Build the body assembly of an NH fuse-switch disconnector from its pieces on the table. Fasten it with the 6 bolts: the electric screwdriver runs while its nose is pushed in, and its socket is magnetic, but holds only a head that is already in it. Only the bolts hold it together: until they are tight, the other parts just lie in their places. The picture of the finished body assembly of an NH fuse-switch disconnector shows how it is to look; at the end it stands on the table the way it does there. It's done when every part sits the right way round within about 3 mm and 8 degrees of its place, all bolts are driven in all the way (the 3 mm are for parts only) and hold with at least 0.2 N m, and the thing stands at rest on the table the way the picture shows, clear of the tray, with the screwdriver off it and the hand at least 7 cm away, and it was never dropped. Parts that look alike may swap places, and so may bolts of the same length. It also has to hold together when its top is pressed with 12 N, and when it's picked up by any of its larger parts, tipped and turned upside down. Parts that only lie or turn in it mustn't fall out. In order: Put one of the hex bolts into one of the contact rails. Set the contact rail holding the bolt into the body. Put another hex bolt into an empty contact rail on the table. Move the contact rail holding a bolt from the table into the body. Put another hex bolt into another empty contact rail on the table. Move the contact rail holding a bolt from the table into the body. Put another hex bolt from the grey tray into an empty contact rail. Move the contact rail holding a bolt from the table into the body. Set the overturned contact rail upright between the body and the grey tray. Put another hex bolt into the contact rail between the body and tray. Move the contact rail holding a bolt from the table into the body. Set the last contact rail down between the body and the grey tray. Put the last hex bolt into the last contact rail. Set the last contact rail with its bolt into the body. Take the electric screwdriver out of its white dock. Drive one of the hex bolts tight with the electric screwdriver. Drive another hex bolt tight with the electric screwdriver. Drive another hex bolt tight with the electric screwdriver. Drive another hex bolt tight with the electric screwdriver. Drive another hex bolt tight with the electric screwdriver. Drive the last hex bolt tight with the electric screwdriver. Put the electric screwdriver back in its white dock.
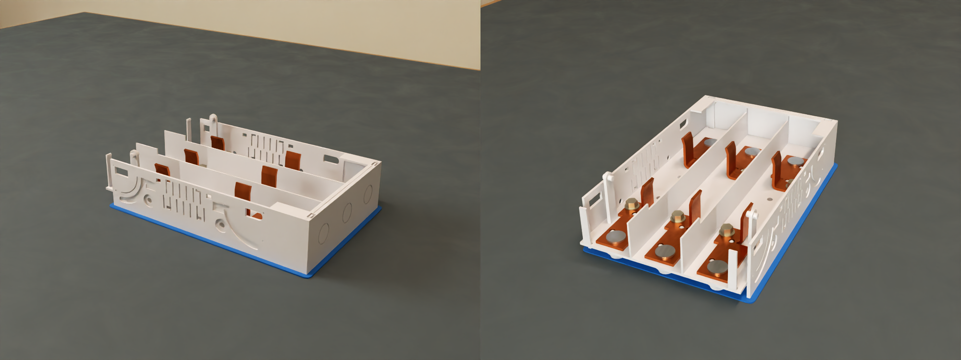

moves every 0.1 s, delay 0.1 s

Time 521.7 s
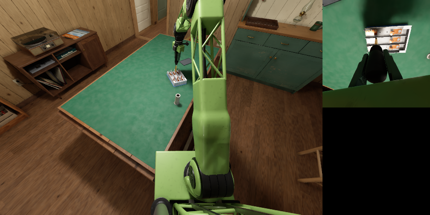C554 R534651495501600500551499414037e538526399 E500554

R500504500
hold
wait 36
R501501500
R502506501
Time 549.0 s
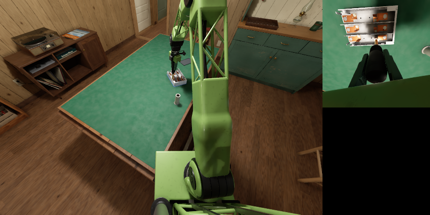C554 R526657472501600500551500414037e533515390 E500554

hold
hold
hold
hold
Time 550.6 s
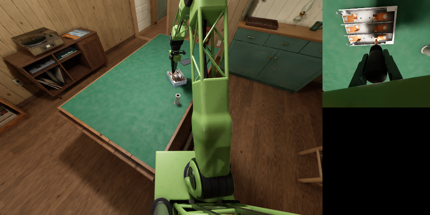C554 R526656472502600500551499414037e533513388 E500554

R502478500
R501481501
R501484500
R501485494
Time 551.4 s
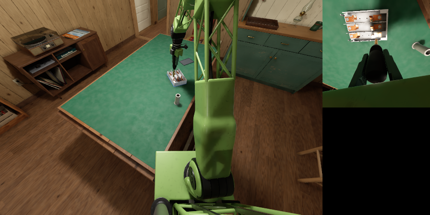C554 R527639463501600500551500414037e535499373 E500554

R501482449
R503491448
R504496449
R505500450
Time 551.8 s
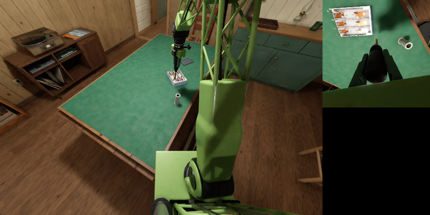C554 R528632440501600500551500414037e535487357 E500554

R505500449
R505500448
R503499449
R502498454
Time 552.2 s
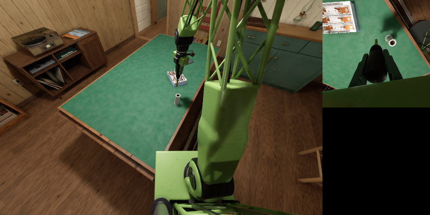C554 R529633418501600500551500414037e537479343 E500554

R502498462
R502498474
R502499485499499500500
hold
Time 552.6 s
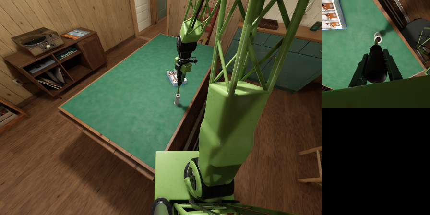C554 R530632403501600500551500414037e537476336 E500554

hold
hold
R500499500
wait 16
R500500500
R500504500
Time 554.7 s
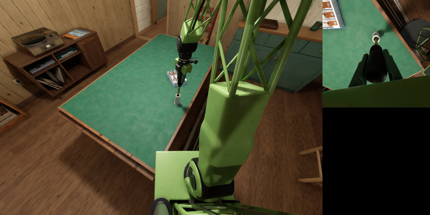C554 R530632402501600499552499414037e537476336 E500554

R501509501
R501512501
R500513501
R500519500
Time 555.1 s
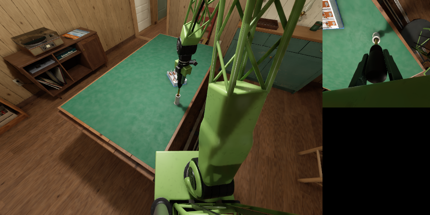C554 R531637403501600499552499414037e537478341 E500554

R501527500
R502530500
R501529500
R500522500
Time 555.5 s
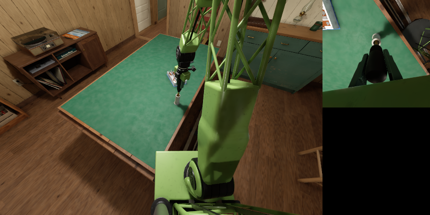C554 R531649403501600499552499414037e536484352 E500554

R499514499
R499506499
R500501500
hold
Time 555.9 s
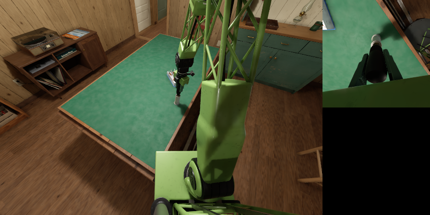C554 R531655402501600499552499414037e535487356 E500554

hold
hold
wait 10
R500500499
R501502499
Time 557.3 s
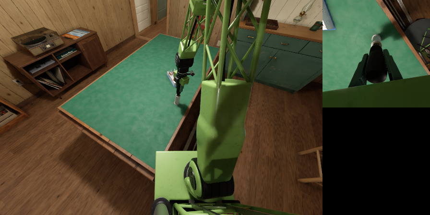C554 R531655402501600499552499414037e535487356 E500554

R501505500
R500507500
R499507499
R499505499
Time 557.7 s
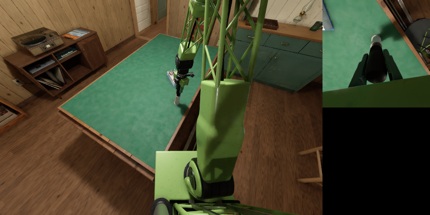C554 R531658402501600499552499414037e535489359 E500554

R500503499
hold
hold
hold
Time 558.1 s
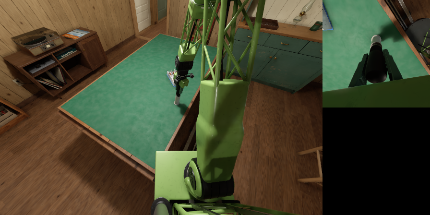C554 R531659402501600500552500414037e535489359 E500554

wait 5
R500500499499500500517
hold
hold
hold
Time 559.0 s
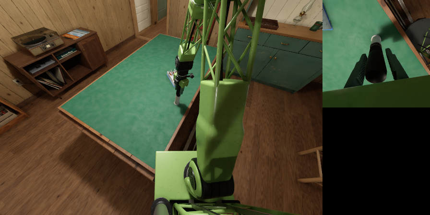C554 R531659402501600499552499414054e535489359 E500554

R500498500
R500493500
R500483500
R500469500
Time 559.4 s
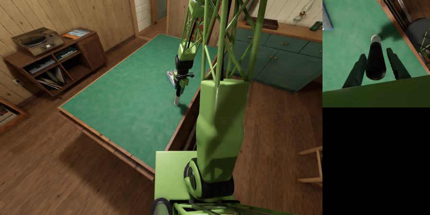C554 R531656402501600499552499414054e535487356 E500554

R500458500
R500455500
R500461501
R500473501
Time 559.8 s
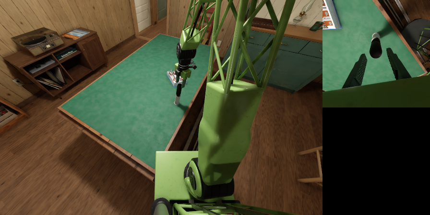C554 R531637402501600499552499414054e537478340 E500554

R500485499
R500494500
R500498500
hold
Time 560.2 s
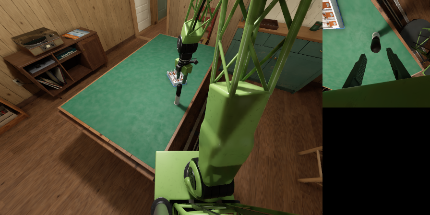C554 R531633402501600499552499414054e537476336 E500554

hold
hold
hold
hold
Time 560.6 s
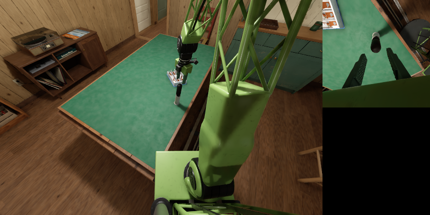C554 R531633402501600499552499414054e537476336 E500554

hold
hold
hold
hold
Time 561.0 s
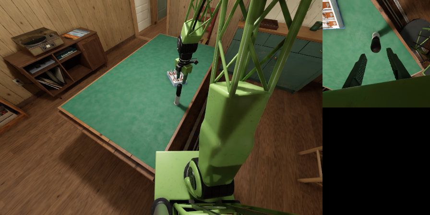C554 R531633402501600499552499414054e537476336 E500554

done
